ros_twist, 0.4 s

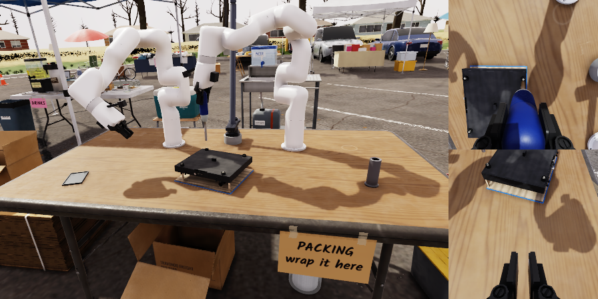R 421 -391 188, -1 71 -71, 100 1 -1, 12. L 304 -72 310, -7 -20 -98, -95 30 1, 36. Camera 1441 247 524, -91 -19 -36, -19 98 -5

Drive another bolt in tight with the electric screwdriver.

right_twist: {linear: {x: 0.000, y: 0.000, z: 0.000}, angular: {x: 0.00, y: 0.00, z: 0.00}}
right_gripper: {position: 0.012}
left_twist: {linear: {x: -0.021, y: 0.004, z: -0.042}, angular: {x: -0.03, y: -0.08, z: 0.00}}
left_gripper: {position: 0.000}
